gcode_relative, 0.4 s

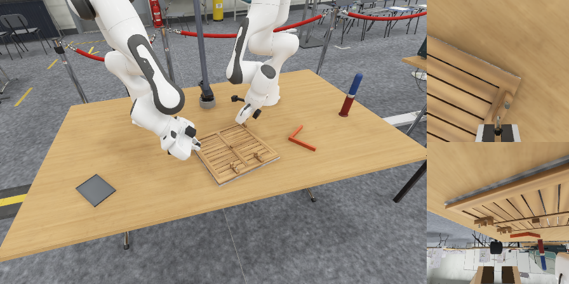R 498 -144 884, 19 71 -68, -97 25 0, 7. L 305 134 834, -25 -21 -95, -65 76 0, 6. Camera 1155 -205 1467, -74 14 -65, 23 97 -5

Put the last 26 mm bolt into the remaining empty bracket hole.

T1 G91 G1 X0.0 Y0.0 Z0.0 A0.0 B0.0 C0.0 S8.6
T2 G91 G1 X-0.4 Y1.2 Z-2.7 A0.0 B0.0 C0.0 S0.0
